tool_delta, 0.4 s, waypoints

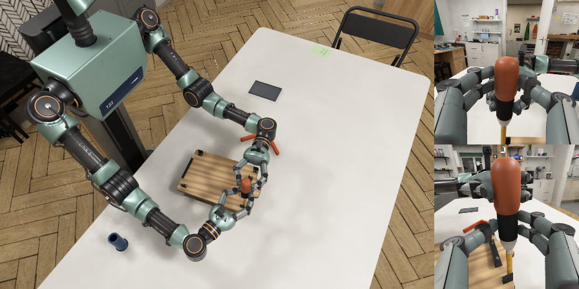R 44 886 395, 66 2 75, 75 -3 -66, 23, tips 0 -19 144, 12 22 146, -12 21 146. L 51 839 406, -37 -3 -93, -93 2 37, 27, tips 0 22 145, 12 -23 145, -12 -22 145. Base. Camera 1088, -4 83 56, 100 5 0

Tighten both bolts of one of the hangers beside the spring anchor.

R504501498499500500486t500531483i500474489m500473489 L502500500501500500486t500468484i500525490m500525490 B500501500
